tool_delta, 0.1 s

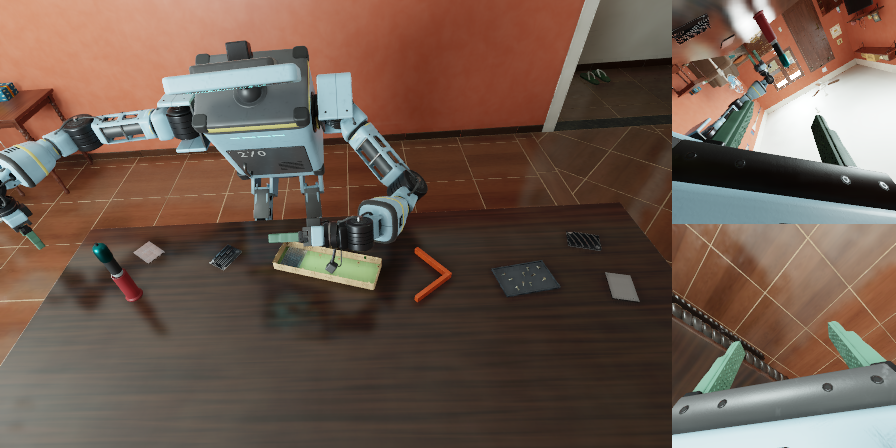R -1055 820 863, 0 100 0, -81 0 59, 104. L -203 685 671, -100 0 1, -1 -71 -71, 72. Base. Camera 887, -6 69 72, 100 8 0

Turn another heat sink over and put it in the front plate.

R500499500 L500500499 B503519500
